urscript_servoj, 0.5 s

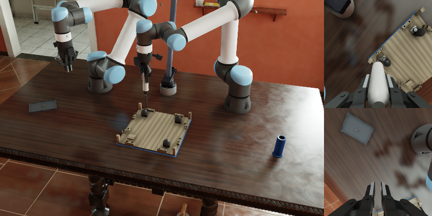R joints -35 -36 125 89 90 -95, 338 -450 276, 0 0 -100, -87 50 0, 11. L joints 53 4 104 109 90 5, 255 -64 224, 1 0 -100, 75 66 1, 29. Camera 1724 401 1075, -80 -20 -56, -25 97 1
servoj([-0.6066, -0.6217, 2.1732, 1.5515, 1.5681, -1.6529]) # right
rq_move(221) # right
servoj([0.9324, 0.0722, 1.8195, 1.9029, 1.5779, 0.0829]) # left
rq_move(167) # left

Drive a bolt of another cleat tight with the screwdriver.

servoj([0.9334, 0.0557, 1.8601, 1.9269, 1.5777, 0.0839]) # left
rq_move(196) # left
